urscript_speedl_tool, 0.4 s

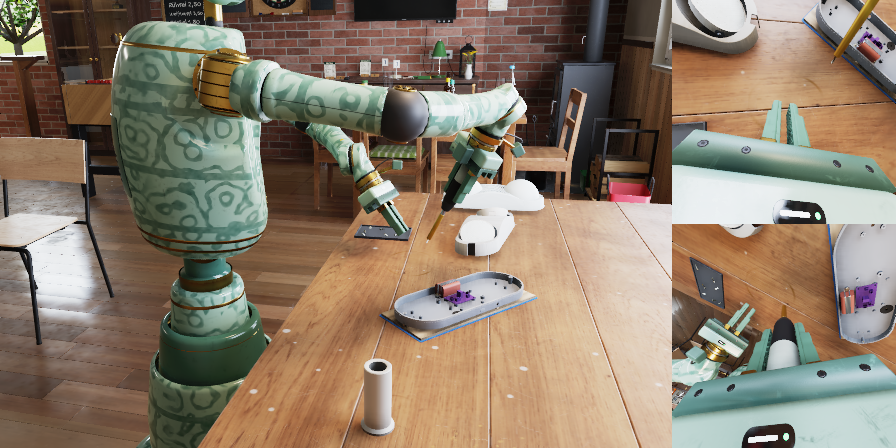R 250 340 1198, -37 90 21, 35 35 -87, 30. L 150 465 1322, 55 77 -34, -49 -3 -87, 9. Base. Camera 542, -1 32 95, 100 2 0

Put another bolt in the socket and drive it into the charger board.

speedl(in_tool([-0.058, 0.140, -0.058, -0.46, 0.21, -0.41]), a=5) # right
rq_move(255) # right
speedl(in_tool([-0.035, -0.081, -0.017, 0.21, -0.32, -0.52]), a=5) # left
rq_move(232) # left
set_base([0.000, 0.000, 0.000])
